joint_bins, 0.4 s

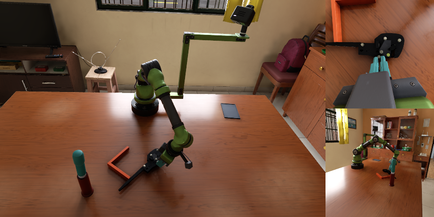R joints -5 50 20 79 -57 90 128, 447 80 35, -20 -35 -92, -87 50 0, 8. Camera 1037 26 797, -79 7 -61, 4 100 5

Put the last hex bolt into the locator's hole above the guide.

128 128 128 128 128 128 128 63
